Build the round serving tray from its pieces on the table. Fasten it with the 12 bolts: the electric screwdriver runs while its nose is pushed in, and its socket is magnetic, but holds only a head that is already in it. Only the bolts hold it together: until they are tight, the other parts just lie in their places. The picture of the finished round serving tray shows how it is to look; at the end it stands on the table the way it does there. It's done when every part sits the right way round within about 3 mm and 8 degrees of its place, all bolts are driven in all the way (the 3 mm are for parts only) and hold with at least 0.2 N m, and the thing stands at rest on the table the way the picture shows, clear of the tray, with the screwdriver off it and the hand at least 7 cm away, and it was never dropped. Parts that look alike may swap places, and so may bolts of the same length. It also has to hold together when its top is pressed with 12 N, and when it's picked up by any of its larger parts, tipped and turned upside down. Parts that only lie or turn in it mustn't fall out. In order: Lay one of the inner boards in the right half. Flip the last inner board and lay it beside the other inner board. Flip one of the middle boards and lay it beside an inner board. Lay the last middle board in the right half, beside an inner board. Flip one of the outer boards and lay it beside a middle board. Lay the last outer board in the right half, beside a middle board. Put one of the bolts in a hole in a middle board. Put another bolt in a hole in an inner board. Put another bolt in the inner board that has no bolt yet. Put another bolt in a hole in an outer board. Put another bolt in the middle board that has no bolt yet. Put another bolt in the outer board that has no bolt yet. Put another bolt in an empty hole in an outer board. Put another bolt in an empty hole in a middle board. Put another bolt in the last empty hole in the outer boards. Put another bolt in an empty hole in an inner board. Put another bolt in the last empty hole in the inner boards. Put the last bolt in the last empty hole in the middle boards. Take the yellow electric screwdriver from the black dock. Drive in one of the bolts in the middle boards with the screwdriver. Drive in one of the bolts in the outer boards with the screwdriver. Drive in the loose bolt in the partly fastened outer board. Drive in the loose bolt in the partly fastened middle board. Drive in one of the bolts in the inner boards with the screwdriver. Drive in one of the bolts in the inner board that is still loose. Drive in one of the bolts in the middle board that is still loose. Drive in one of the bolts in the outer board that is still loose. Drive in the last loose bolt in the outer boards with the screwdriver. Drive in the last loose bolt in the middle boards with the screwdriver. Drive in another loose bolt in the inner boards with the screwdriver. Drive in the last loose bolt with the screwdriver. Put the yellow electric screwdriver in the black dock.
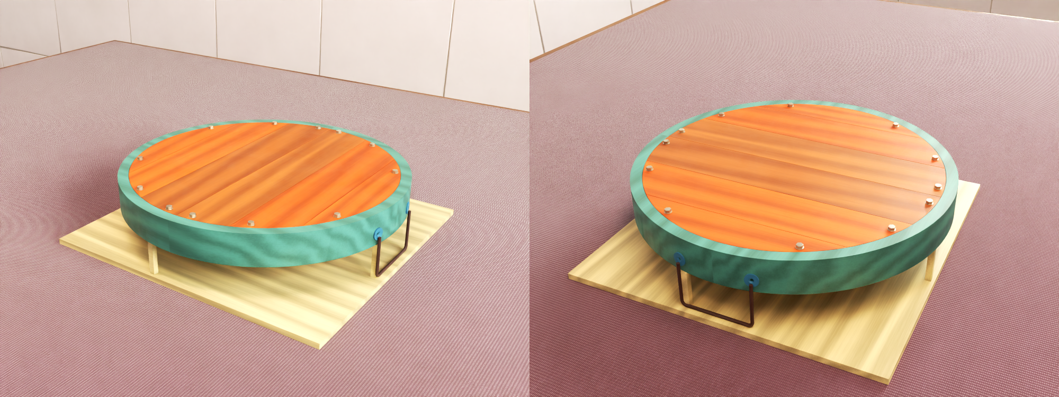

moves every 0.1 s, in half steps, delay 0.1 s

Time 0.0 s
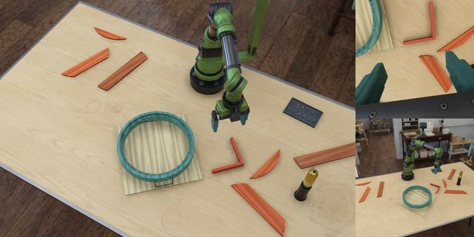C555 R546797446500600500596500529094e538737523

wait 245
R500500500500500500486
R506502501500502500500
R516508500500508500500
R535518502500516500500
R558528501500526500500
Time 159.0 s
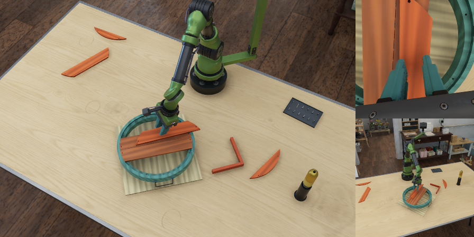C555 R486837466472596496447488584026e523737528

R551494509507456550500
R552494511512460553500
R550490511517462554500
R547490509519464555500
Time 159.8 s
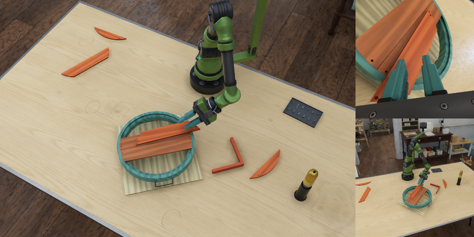C555 R509834471416549478446424535026e543739519

R556504510528480557500
R554518510530486557500
R551530509529490555500
R536538506523494544500
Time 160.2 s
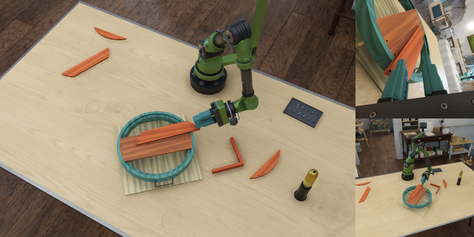C555 R521836473405517472479403511026e562754504

R515542503516498531500
R489532496510500518500
R469516491506500507500
R465506490
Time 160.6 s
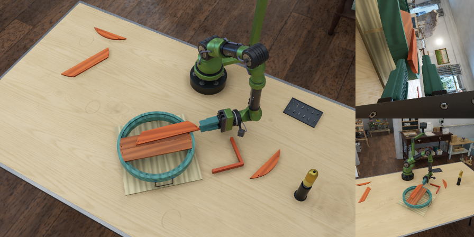C555 R522843473404500471500400501026e570766497

R470502493500500500474
R481500496
R491500498
hold
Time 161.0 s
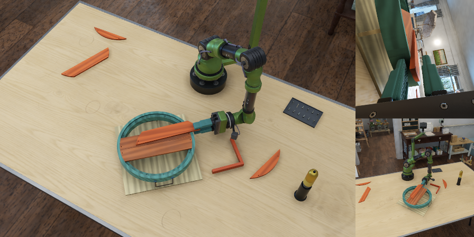C555 R517844472404500471500400500026e568766496

hold
hold
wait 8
R500498500
R500488500498500500500
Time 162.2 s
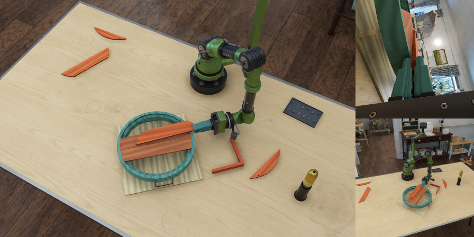C555 R517844471404500471500400500007e568766496

R500478502489500498500
R502470501467500491500
R502468500445500484500
R502464500427500478500e477468516
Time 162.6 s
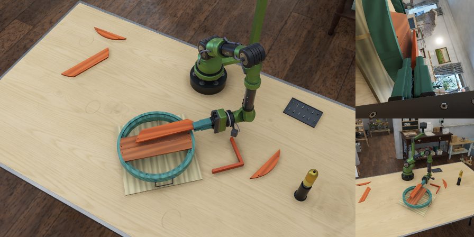C555 R517840472404500471497401511007e567763498

R500462500416500476500
R500466500410500476500
R500474500410500476500
R498482500410500474500e479486505
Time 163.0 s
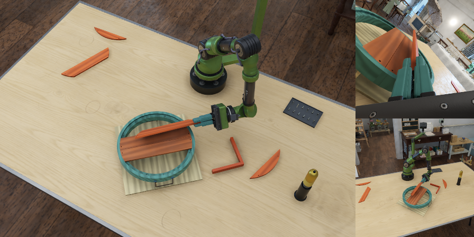C555 R517831472404500471479432570007e561755503

R498488500410500474500
R500492500410500474500
R500496500410500474500e484500493
R500502500410500474500
